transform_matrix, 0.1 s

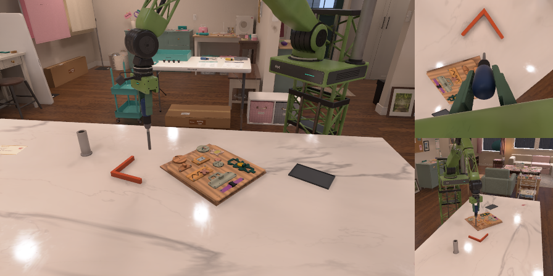R 942 49 228, 4 0 -100, 17 -99 0, 34. Base. Camera 1230 943 593, -47 -76 -45, -85 52 0
matrix: 0.984 0.172 0.042 0.942 0.172 -0.985 0.005 0.049 0.042 0.002 -0.999 0.228; gripper: 0.034
base: 0.000 0.000 0.000

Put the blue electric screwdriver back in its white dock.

matrix: 0.984 0.172 0.042 0.943 0.172 -0.985 0.005 0.048 0.042 0.002 -0.999 0.229; gripper: 0.024
